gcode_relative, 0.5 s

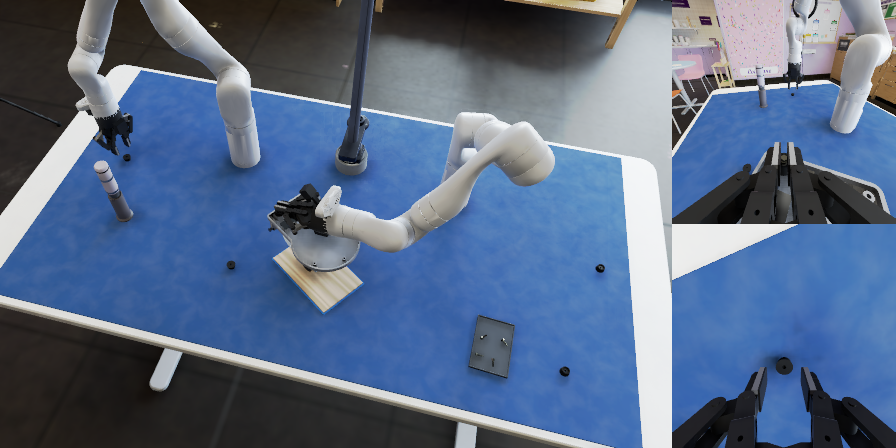R 160 -694 63, 0 -1 -100, -94 34 0, 38. L 383 -87 223, -25 -92 -30, -97 26 0, 7. Camera 1166 220 1309, -57 -13 -81, -24 97 2

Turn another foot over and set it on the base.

T2 G91 G1 X0.0 Y0.0 Z0.0 A0.0 B0.0 C0.0 S7.5
